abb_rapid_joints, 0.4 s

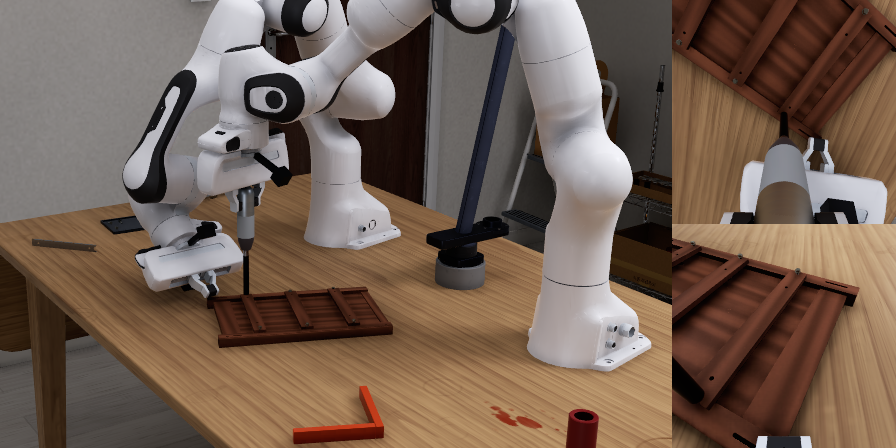R joints 34 34 -23 133 93 69 19, 491 -148 35, -7 85 -53, 100 9 0, 0. L joints 33 19 21 114 -9 49 -17, 430 -114 206, 0 1 -100, 97 26 0, 32. Camera 1359 1529 774, -54 -78 -31, -83 56 2
T_ROB_R: MoveAbsJ [33.8,34.0,-23.1,132.5,92.7,69.1,18.5], vmax, fine, tool0;
T_ROB_R: g_MoveTo 0.0;
T_ROB_L: MoveAbsJ [32.6,18.9,20.5,114.2,-9.2,48.7,-17.2], vmax, fine, tool0;
T_ROB_L: g_MoveTo 32.1;

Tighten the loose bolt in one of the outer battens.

T_ROB_R: MoveAbsJ [33.8,34.1,-22.9,132.5,92.9,69.1,18.3], vmax, fine, tool0;
T_ROB_L: MoveAbsJ [32.4,19.0,20.6,114.1,-9.0,48.9,-17.4], vmax, fine, tool0;
T_ROB_L: g_MoveTo 0.4;
